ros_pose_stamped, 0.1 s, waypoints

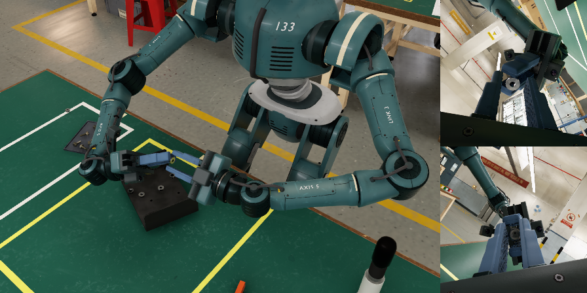R 469 -16 204, -42 83 36, 71 6 71, 15. L 469 6 202, 8 -100 0, 71 6 -71, 27. Base. Camera 964 535 867, -59 -47 -65, -62 79 -1
right_pose: {position: {x: 0.4692, y: -0.0162, z: 0.2042}, orientation: {x: -0.068, y: -0.563, z: -0.683, w: 0.461}}
right_gripper: {position: 0.0153}
left_pose: {position: {x: 0.4686, y: 0.0057, z: 0.2017}, orientation: {x: 0.246, y: 0.665, z: -0.641, w: 0.296}}
left_gripper: {position: 0.0270}
base: {forward: 0.0000, left: 0.0000, turn_left: 0.000}

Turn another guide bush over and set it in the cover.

right_pose: {position: {x: 0.4692, y: -0.0163, z: 0.2042}, orientation: {x: -0.068, y: -0.568, z: -0.678, w: 0.462}}
right_gripper: {position: 0.0000}
left_pose: {position: {x: 0.4687, y: 0.0061, z: 0.2017}, orientation: {x: 0.246, y: 0.664, z: -0.641, w: 0.297}}
left_gripper: {position: 0.0000}
base: {forward: -0.0005, left: 0.0000, turn_left: 0.000}
